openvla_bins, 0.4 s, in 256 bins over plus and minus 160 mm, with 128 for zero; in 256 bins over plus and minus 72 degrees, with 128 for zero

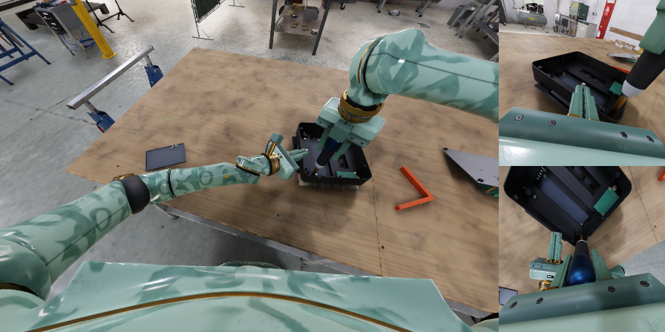R 206 -41 427, 0 53 85, 76 55 -35, 35. L 175 -41 546, 86 -25 44, 46 75 -47, 2. Base. Head 3 58. Camera 535, 0 -53 -85

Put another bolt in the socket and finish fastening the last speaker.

128 128 128 128 128 128 59 128 131 133 128 128 128 0 128 128 128 128 128
